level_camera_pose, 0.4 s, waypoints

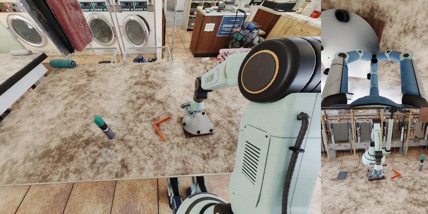R 212 593 407, 0 100 -1, 22 1 98, 13, tips 0 -15 132, 13 6 132, -12 6 132. Base. Camera 639, 0 78 62, 100 0 0
R553648352500600499522501598013t500500500i500500500m500500500 B500500500

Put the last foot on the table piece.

R553649352500600499522501598000t500501499i498498499m502499499
